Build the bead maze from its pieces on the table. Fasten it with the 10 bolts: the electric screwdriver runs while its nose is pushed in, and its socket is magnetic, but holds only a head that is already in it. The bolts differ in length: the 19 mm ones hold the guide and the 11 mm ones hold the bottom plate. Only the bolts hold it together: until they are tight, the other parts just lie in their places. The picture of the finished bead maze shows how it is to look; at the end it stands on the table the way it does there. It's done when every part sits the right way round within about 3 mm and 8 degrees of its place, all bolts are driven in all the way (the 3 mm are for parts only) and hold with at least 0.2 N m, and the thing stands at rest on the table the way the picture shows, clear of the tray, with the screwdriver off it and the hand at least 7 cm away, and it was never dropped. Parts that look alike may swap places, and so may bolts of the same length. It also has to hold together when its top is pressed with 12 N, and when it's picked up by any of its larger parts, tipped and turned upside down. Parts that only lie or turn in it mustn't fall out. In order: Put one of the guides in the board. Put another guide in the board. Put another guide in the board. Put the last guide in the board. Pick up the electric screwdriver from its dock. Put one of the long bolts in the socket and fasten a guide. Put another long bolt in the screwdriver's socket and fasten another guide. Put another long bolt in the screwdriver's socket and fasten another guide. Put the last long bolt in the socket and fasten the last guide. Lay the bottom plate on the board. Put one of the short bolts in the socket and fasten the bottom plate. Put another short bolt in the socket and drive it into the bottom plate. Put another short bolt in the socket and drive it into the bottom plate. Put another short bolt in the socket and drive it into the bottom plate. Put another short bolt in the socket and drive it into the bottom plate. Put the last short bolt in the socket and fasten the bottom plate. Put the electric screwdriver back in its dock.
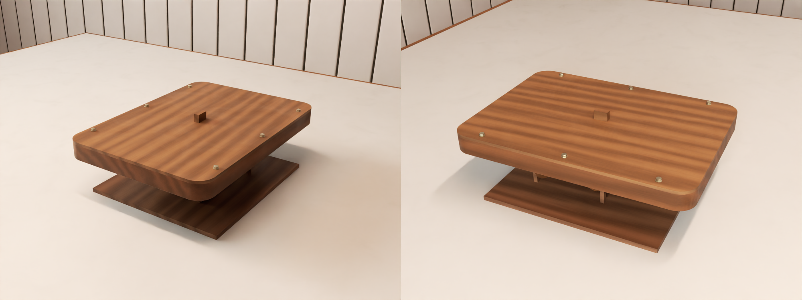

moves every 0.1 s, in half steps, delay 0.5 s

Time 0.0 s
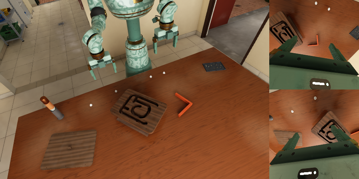C549 R445643400500600499592500539110e439588471 L531629427500600500593500537110e540581499

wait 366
R498500500
R494500495496496504500
R487498487491494509500e492502501
R482498480489490515500
R474496472484486521500e478502500 L500498502
R471492465478480524500e472502503
R472488457473476528500e467502507
R474486451469470529500e467502507
R483482446465464531500e461502509
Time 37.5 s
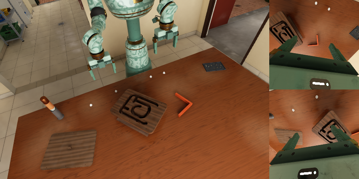C549 R443643398496600495591506541110e437589471 L531629427500600500593500537110e540581499

R497476446463460531500e457502508
R513474447459454530500e453500510
R531474451457446528500e449498511
R553476465458438524500e445496513
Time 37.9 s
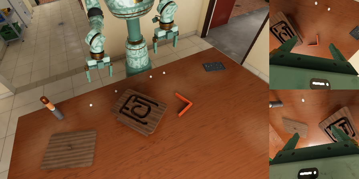C549 R438642390480595477580529552110e431589472 L531629427500600500593500537110e540581499

R578482483460430521500e440494515
R598486503462422519500e437490512
R602468499460412524500
R596430477450406540500
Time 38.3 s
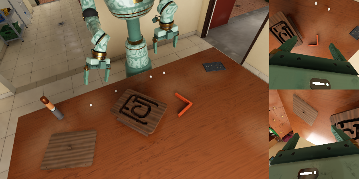C549 R438637378472579445553560560110e422589473 L531629427500600500593500537110e540581499

R588398462439404553500
R587384470430400564500e442464451
R587394496428400568500
R582414525425402570500
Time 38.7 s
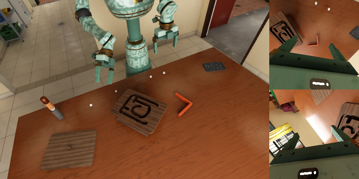C549 R455633375498557418510582556110e410587475 L531629427500600500593500537110e540581499

R570442552427404572500
R552470573429404574500e453452462
R529490585429402572500e455450464
R504498589432406568500
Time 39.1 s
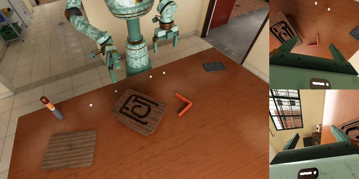C549 R473613368543526413451587502110e399580465 L531629427500600500593500537110e540581499

R484494589428406564500e454446474
R462494583430408560500
R443500575435412558500e461446484
R424506563438414559500
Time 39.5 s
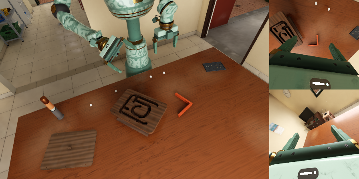C549 R486603378578520441439545435110e391572458 L531629427500600500593500537110e540581499

R409512552442416559500e467446489
R398512537451422556500
R389510524457428556500e472452494
R388504512461434553500
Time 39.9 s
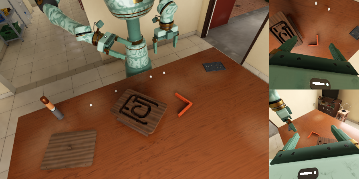C549 R483603396589542484490483402110e381561453 L531629427500600500593500537110e539581499

R389496504467438551500e480458498
R394490496471444550500
R404486491478452544500
R415482488482460539500e488472499
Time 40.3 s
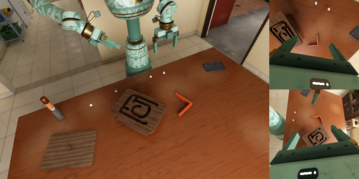C549 R462606408563577508562456435110e372547450 L531629427500600501593500537110e540581499

R427480487485466535500
R441480489487472529500
R457482490490480521500
R470486493495486516500
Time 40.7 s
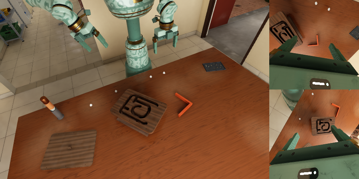C549 R442606409532594508592471473110e369540450 L531629427500600500593500537110e540581499

R484492497
R494496499500498504500
hold
hold
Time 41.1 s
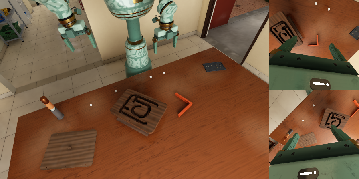C549 R425602407505600501600495501110e366533450 L531629427500600500593500537110e540581499

hold
R500500500
hold
L500496500500500504460
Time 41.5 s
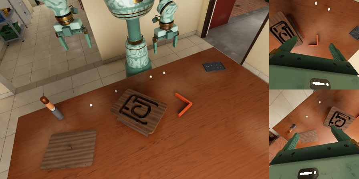C549 R422601406500600499600500506110e366532450 L531629427500600500593500537110e540581499

L498478498495500516460
L498458498488500527460
L498442498482500541460e520512520
L496430496479500550462e532510519
L495424493479500556500
L493420489479500558500
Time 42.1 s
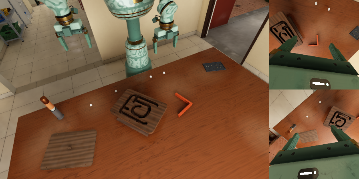C549 R422601406500600499600500506110e366532450 L531629427499600500593501537102e540581499

L495418490477500558500
L497416490477500558500
L499416492477500558500
L499412492477500558500e508500501
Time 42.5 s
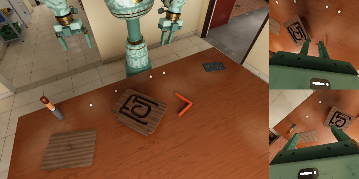C549 R422601406500600499600500506110e366532450 L530616426468594487587534535031e544584504

L499410494477500558500
L499410494477502558500
L500412496479502558500e494498495
L502414498479500556500
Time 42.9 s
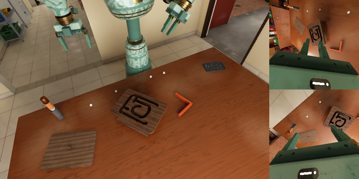C549 R422601406500600499600500506110e366532450 L529601424438574474569567528031e546584505

L504426498482500549500
L504446498485500535500
L502468500492500519500
L500488500497500508500
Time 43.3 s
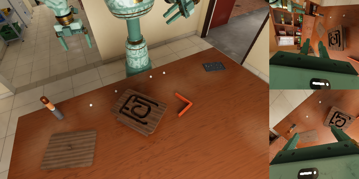C549 R422601406500600499600500506110e366532450 L529580423413534464532594512031e547584505

hold
hold
hold
hold
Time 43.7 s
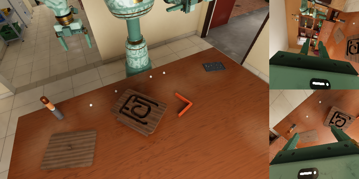C549 R422601406500600499600500506110e366532450 L530567422408502462502600500031e546584504

R500502500 L498502500
R500506500 L496506500e513510507
R500514502 L498514500e527520514
R502520502 L500522502e533528517
R502528502 L502528502e533532515
R500534500 L500534502e533538515
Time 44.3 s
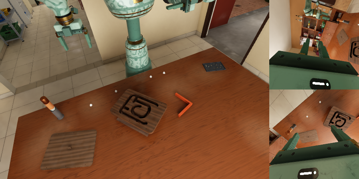C549 R422601406500600499600500506110e366533450 L530566422407500462501600499031e545584504

R498542500 L500542500e531544513
R500546500 L500548500e529550511
R500552502 L500552500e529554511
R500558502e498550496 L500558502e529560511
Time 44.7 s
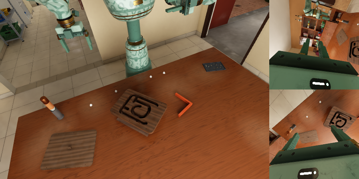C549 R422605406500600499600500505110e366537450 L529570422407501462501600499031e551589507

R500562500e498554496 L502564502e527568508
R500566500e496562496 L502568500e528576506
R500572500e496568496 L500570500e528586503
R500576500e495572493 L500576500e530598501
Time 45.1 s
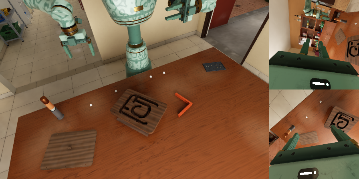C549 R422615406500600499600500506110e366546450 L529581422407501462501600499031e558599510

R500578502e493576489 L500578500e532612499
R500578500e489576487 L502578500e536624497
R500580500e487580485 L502580500e539638495
R500580500e484582482 L500582500e543652492
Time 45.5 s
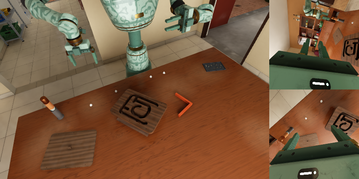C549 R422629406500600499600500505110e367559450 L529595422408500462501600499031e562608512

R500582502e480584478 L500582500e547664490
R500580502e476582474 L500582500e551678489
R500578502e472582471 L502580498e555690487
R500574500e471582467 L500576498e560700485
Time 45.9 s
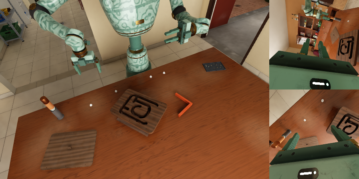C549 R422644406500600500600501505110e368569450 L529609422408500462501600499031e564616514

R500574502e467582465 L500574498e566710486
R500570502e465578463 L500570498e570718486
R500566500e463574461 L502566498e574724485
R500560500e462572458 L500560498e578728485
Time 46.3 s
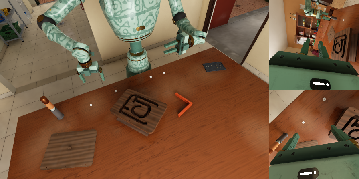C549 R422663406499600500600501505110e369587450 L529629422408500461501600499031e567629515

R500556500e460568458 L500558498e580730485
R500550502e459562460 L500552498e584730485
R498544502e459558460 L500546498e586726486
R498538502e461550460 L500538500e588720486
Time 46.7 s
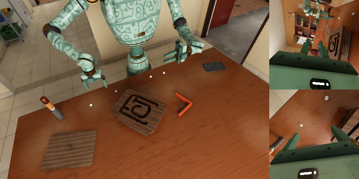C549 R422678406499600500600501505110e370598450 L529644422408500461501600499031e569638516

R500532500e463544463 L500532500e588712486
R500524500e465538465 L500526500e586700484
R500516502e467530469 L500516498e584684483
R500510502e470524473 L500510500e582666483
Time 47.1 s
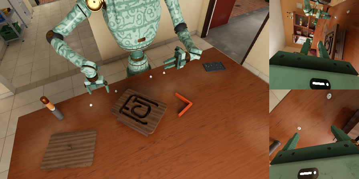C549 R422688406499600500600501506110e370605448 L529654422408501461501600499031e571646516

Re474516478 Le576646483
R500500500e478512480 L500498500e566628484
Re481508484 Le556612483
Re485506489 Le547594486
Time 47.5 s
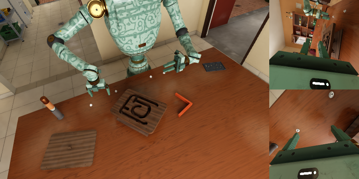C549 R422695406499600499600501506110e369611446 L529661422408501461501600500031e576657516

Re489504491 Le539576487
Le529558489
hold
B499496500
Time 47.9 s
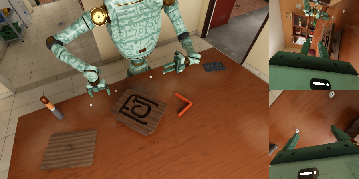C549 R422696406499600499600501506110e367612444 L529661422408501462501600500031e581666516

B498486500
R496504502 B496475500
B495466499
B494462499
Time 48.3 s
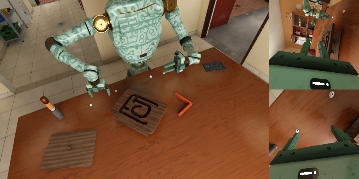C549 R422696406500600499600500506110e366613443 L529661422408501462501600500031e585674515

B494462500
B495467500
B496476499
hold
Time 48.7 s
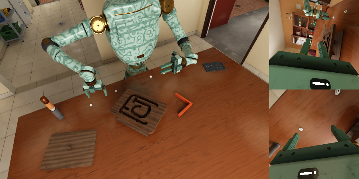C549 R413695404500600499600500505110e357613441 L520661420407500462501600499031e575673512

hold
hold
hold
hold
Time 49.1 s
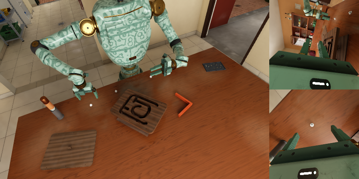C549 R399696400500600499600500505110e343613438 L506661416407501462501600499031e562673509

hold
hold
hold
hold
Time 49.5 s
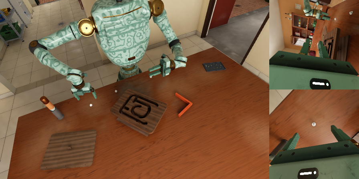C549 R399695401500600499600500505110e343613438 L506661417407500462501600499031e562673509

hold
hold
hold
hold
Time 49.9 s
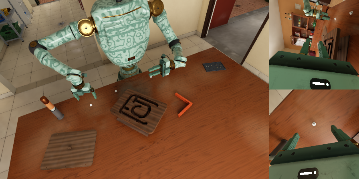C549 R399695401500600499600500505110e343613438 L506661417407500462501600499031e561673509

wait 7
R500506500500500500460
R498520500500500500460 L502500498
R498532502500500500460 L502500498500500502500
R498536500500500500460
R498530498500500500464
R500516500 L500498500
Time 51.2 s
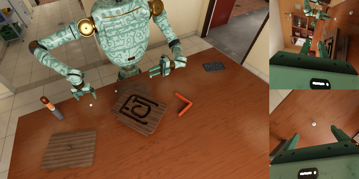C549 R399696401500600499600500505105e343613438 L506661417407500462501600499031e562673509

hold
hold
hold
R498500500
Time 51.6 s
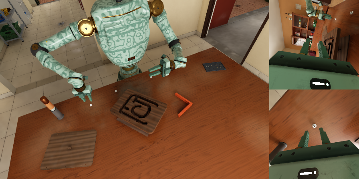C549 R399703400500600500600500505031e344618437 L506661416407500462500600499031e561674509

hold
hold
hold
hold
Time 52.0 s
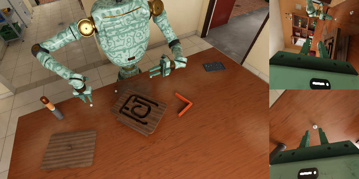C549 R399703400500600500600500505031e344618437 L506661416407500462500600499031e561673509

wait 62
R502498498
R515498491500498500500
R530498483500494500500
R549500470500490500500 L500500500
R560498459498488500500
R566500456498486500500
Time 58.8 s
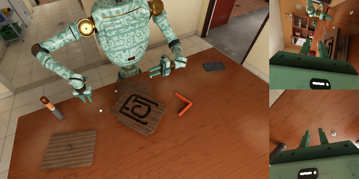C549 R398703400500600500600500505031e344618437 L506661416407500462500600499031e561673509

R562502459500486500500
R551502466500488500500
R536498475498492500500
R519498488498496500500
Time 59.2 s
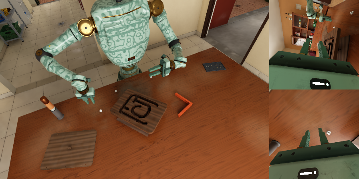C549 R406703396500600500599500510031e347625435 L506661416407500462500600499031e561673509

hold
hold
hold
hold
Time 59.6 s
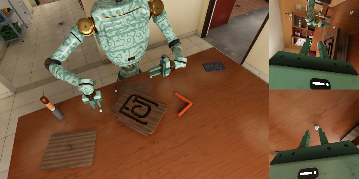C549 R418704387500600499598500520031e358638427 L506661416407500462500600499031e561674509

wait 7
R500502500
R500514502
R502526502
R502534502
R502534502
R502528502
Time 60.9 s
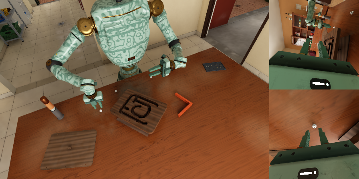C549 R419704387500600499598500520031e359639427 L506661416407500462500600499031e561674509

R502518500
R500514500
R500512502
hold
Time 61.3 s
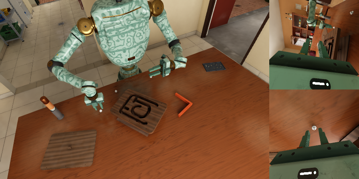C549 R419708387500600499598500520031e360641427 L506661416407500462500600499031e561674509

hold
hold
R500500500500500500477
hold
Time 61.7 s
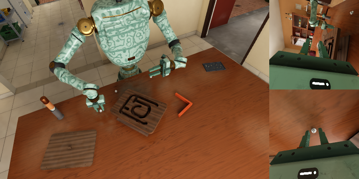C549 R420714387500600499598500520031e361644428 L506661416407500462500600499031e561674509

hold
R500498500
hold
R500498500500500500497
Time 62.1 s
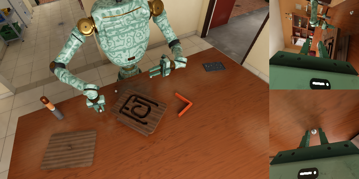C549 R420714387500600499598500520029e361644428 L506661416407500462500600499031e561674509

R500500500500500500505
hold
hold
R500498502
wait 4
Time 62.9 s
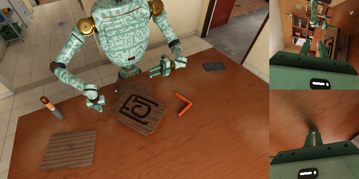C549 R420714387500600499598500520009e361644428 L506661416407500462500600499031e561674509

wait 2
R500494500
R500476500500500498500
R500452500500500496500
R500424500501500494500
R504404502503498494500
R510396505505498494500
R521398508505498490500
R543412512508498479500
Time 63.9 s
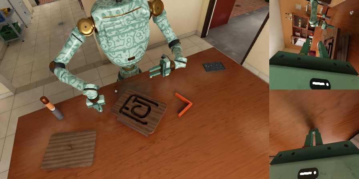C549 R420712387500600499598500520009e361643428 L506661416407500462500600499031e561674509

R567430518511498465500
R586448526514496453500
R597462533517494445500
R607472538517494443500e513542509
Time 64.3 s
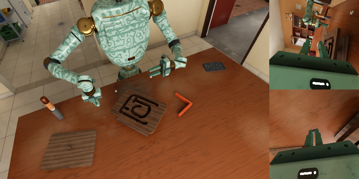C549 R421691388505600500598495521009e356632425 L506661416407500462500600499031e561674509

R613478540517494441500
R615480540517496441500
R615476540517496441500
R613470540515496441500
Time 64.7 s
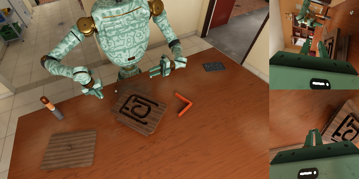C549 R433679391526596507594473522009e357631424 L506661416407500462500600499031e561674509

R609468540515496441500
R607468538517496443500e568588526
R607468538517496443500
R603468535517496445500
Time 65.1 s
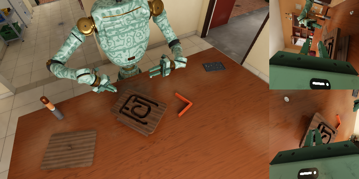C549 R456673399561577520574436520009e361640426 L506661416407500462500600499031e561673509

R593472532515496449500
R576480527512498457500
R556486521509498467500
R529492511
